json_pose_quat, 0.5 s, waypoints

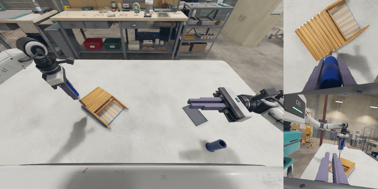R 339 -193 304, 0 100 0, 100 0 0, 10. L 470 377 192, 0 0 -100, -87 -49 0, 37. Base. Head 0 52. Camera 144 0 609, 62 0 -79, 0 -100 0
{"right": {"position": [0.339, -0.193, 0.304], "rotation": [0.500, -0.501, -0.500, -0.499], "gripper": 0.010}, "left": {"position": [0.470, 0.377, 0.192], "rotation": [0.001, -0.864, 0.503, 0.001], "gripper": 0.037}, "base": [0.000, 0.000, 0.000], "head": [0.002, 0.907]}

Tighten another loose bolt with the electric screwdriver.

{"right": {"position": [0.339, -0.192, 0.304], "rotation": [0.499, -0.503, -0.499, -0.499]}, "left": {"position": [0.470, 0.377, 0.188], "rotation": [0.002, -0.864, 0.503, -0.001], "gripper": 0.000}, "head": [0.003, 0.909]}
